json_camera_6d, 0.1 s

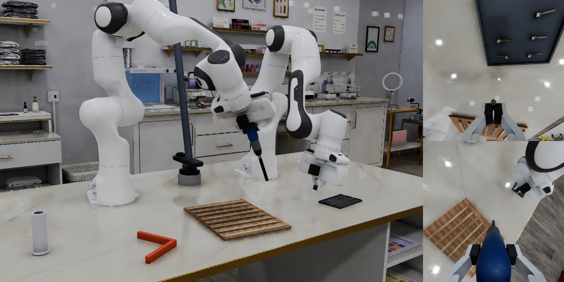R 129 -40 1423, 38 74 56, 91 -22 -34, 35. L 390 170 1598, -24 96 12, 55 24 -80, 2. Camera 509, 1 -98 -17
{"right": {"position": [0.129, -0.040, 1.423], "rotation": [0.125, -0.640, 0.758, 0.914, -0.222, -0.338], "gripper": 0.035}, "left": {"position": [0.390, 0.170, 1.598], "rotation": [0.801, 0.122, 0.586, 0.550, 0.236, -0.801], "gripper": 0.002}}

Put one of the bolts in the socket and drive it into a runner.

{"right": {"position": [0.129, -0.041, 1.423], "rotation": [0.124, -0.641, 0.758, 0.914, -0.223, -0.338], "gripper": 0.000}, "left": {"position": [0.373, 0.171, 1.585], "rotation": [0.548, 0.100, 0.830, 0.771, 0.323, -0.549], "gripper": 0.003}}
